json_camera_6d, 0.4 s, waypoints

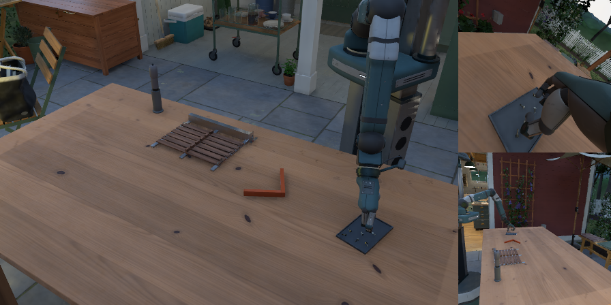R 401 205 1208, 17 86 48, -40 51 -76, 24, tips 16 18 107, 17 72 108, 7 43 74. Base. Camera 880, -1 -83 -55
{"arm": {"position": [0.401, 0.205, 1.208], "rotation": [0.901, 0.061, -0.430, -0.399, 0.509, -0.763], "gripper": 0.024, "thumb": [0.016, 0.018, 0.107], "index": [0.017, 0.072, 0.108], "middle": [0.007, 0.043, 0.074]}, "base": [0.000, 0.000, 0.000]}

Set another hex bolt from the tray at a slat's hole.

{"arm": {"position": [0.393, 0.213, 1.205], "rotation": [0.900, 0.064, -0.432, -0.404, 0.499, -0.767], "gripper": 0.009, "thumb": [0.017, 0.029, 0.106], "index": [0.018, 0.061, 0.108], "middle": [0.007, 0.043, 0.074]}, "base": [0.000, 0.000, 0.000]}
